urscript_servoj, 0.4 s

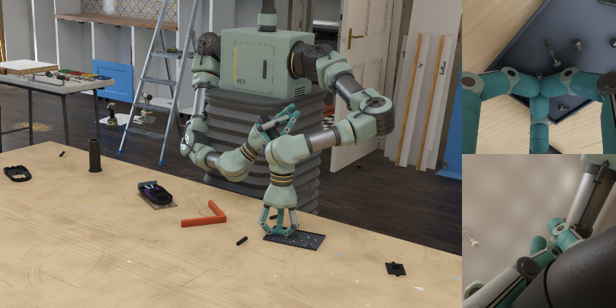R joints 29 -9 -65 78 -32 68 -91, 283 258 299, -29 59 75, -87 16 -46, 23, tips 0 25 137, 12 12 155, -14 8 155. L joints 66 57 -88 99 -132 87 104, 461 348 1, 1 0 -100, 7 100 0, 1, tips 0 9 131, 7 -3 131, -7 -4 131. Torso joints 352. Base. Camera 1780 1125 689, -78 -56 -29, -59 81 3
servoj([0.5085, -0.1509, -1.1307, 1.3658, -0.5594, 1.1867, -1.5809]) # right
rq_move(214) # right
set_thumb([0.000, 0.025, 0.137]) # right
set_index([0.012, 0.012, 0.155]) # right
set_middle([-0.014, 0.008, 0.155]) # right
servoj([1.1449, 0.9968, -1.5365, 1.7203, -2.3070, 1.5255, 1.8186]) # left
rq_move(254) # left
set_thumb([0.000, 0.009, 0.131]) # left
set_index([0.007, -0.003, 0.131]) # left
set_middle([-0.007, -0.004, 0.131]) # left
set_torso([0.352])
set_base([0.000, 0.000, 0.0000])

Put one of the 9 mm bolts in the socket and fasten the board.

servoj([0.5110, -0.1498, -1.1313, 1.3692, -0.5594, 1.1817, -1.5773]) # right
rq_move(205) # right
set_thumb([0.001, 0.035, 0.128]) # right
set_index([0.012, 0.008, 0.155]) # right
set_middle([-0.015, 0.004, 0.155]) # right
servoj([1.1424, 0.9962, -1.5378, 1.7183, -2.3080, 1.5242, 1.8196]) # left
rq_move(255) # left
set_thumb([0.000, 0.007, 0.131]) # left
set_index([0.004, -0.002, 0.130]) # left
set_middle([-0.004, -0.002, 0.129]) # left
set_base([0.000, 0.000, 0.0003])
